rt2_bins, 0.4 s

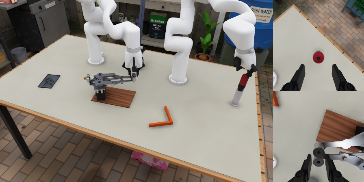R 312 96 159, 0 1 -100, 43 -90 -1, 35. L 207 690 254, -26 27 -93, 71 71 0, 65. Camera 1285 499 881, -72 -28 -64, -37 93 0

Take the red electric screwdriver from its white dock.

0 128 128 134 128 128 128 155 128 128 128 128 128 128 69
